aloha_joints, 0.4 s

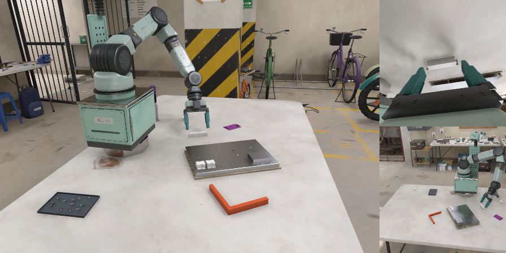R joints -86 65 -38 119 30 24 98, 276 193 804, 19 -44 -88, 91 41 -1, 88. Camera 550 -932 1271, -25 89 -37, 97 26 -2
[-1.500, 1.134, -0.661, 2.068, 0.519, 0.426, 1.714, 0.93]

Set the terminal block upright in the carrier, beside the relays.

[-1.482, 1.173, -0.629, 2.054, 0.537, 0.395, 1.716, 0.93]
